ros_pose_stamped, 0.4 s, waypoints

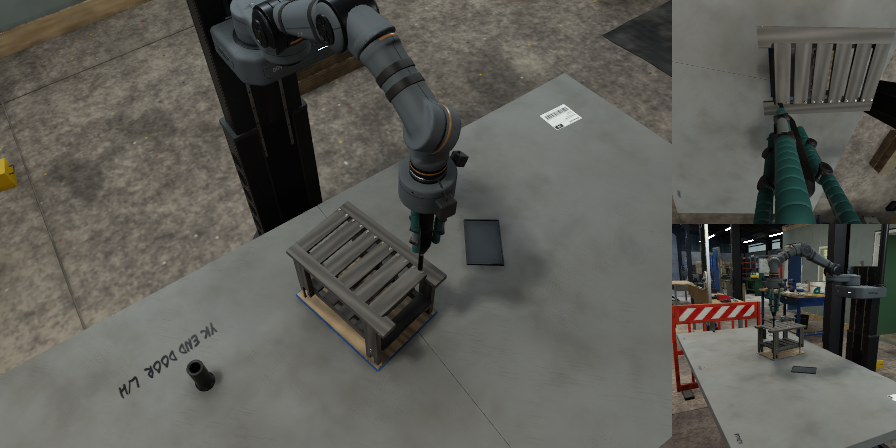R 693 2 341, 0 0 -100, -60 -80 0, 37. Base. Camera 1176 -417 1242, -54 26 -80, 53 84 -8
pose: {position: {x: 0.6928, y: 0.0019, z: 0.3413}, orientation: {x: 0.950, y: -0.313, z: 0.000, w: 0.001}}
gripper: {position: 0.0369}
base: {forward: 0.0000, left: 0.0000, turn_left: 0.000}

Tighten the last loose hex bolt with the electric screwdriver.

pose: {position: {x: 0.6981, y: 0.0036, z: 0.3418}, orientation: {x: 0.950, y: -0.312, z: 0.002, w: 0.000}}
gripper: {position: 0.0201}
base: {forward: 0.0000, left: -0.0002, turn_left: 0.000}
